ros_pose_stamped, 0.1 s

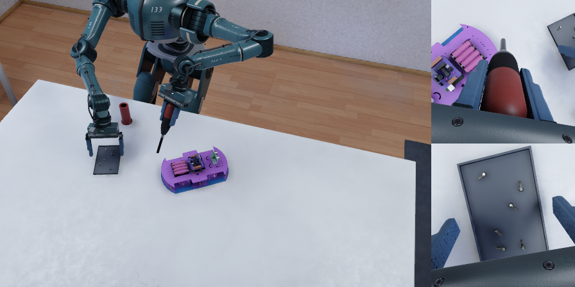R 594 98 40, 32 19 -93, 51 -86 0, 110. L 479 328 233, 52 -7 -85, -14 -99 0, 35. Base. Camera 1404 1029 1378, -59 -32 -74, -48 88 0
right_pose: {position: {x: 0.5935, y: 0.0977, z: 0.0400}, orientation: {x: -0.947, y: -0.261, z: -0.183, w: 0.051}}
right_gripper: {position: 0.1100}
left_pose: {position: {x: 0.4795, y: 0.3277, z: 0.2327}, orientation: {x: 0.960, y: -0.066, z: 0.272, w: 0.017}}
left_gripper: {position: 0.0354}
base: {forward: 0.0000, left: 0.0000, turn_left: 0.000}

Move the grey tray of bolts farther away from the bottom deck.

right_pose: {position: {x: 0.5935, y: 0.0977, z: 0.0220}, orientation: {x: -0.946, y: -0.261, z: -0.184, w: 0.051}}
left_pose: {position: {x: 0.4791, y: 0.3276, z: 0.2339}, orientation: {x: 0.960, y: -0.066, z: 0.273, w: 0.017}}
left_gripper: {position: 0.0001}
base: {forward: 0.0000, left: 0.0001, turn_left: 0.000}
